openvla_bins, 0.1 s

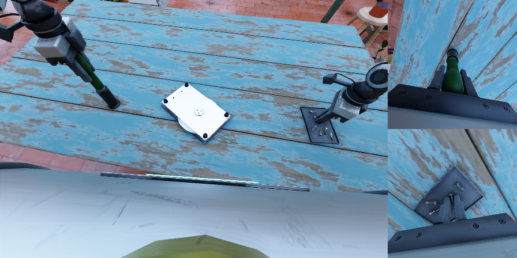R 465 -37 523, 0 44 90, 60 -72 35, 11. L -318 -169 429, 0 44 90, -11 -89 44, 34. Base. Head 4 64. Camera 1230, 0 -44 -90

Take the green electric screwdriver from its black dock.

128 128 129 128 128 128 25 128 128 128 128 128 128 0 128 128 128 128 128
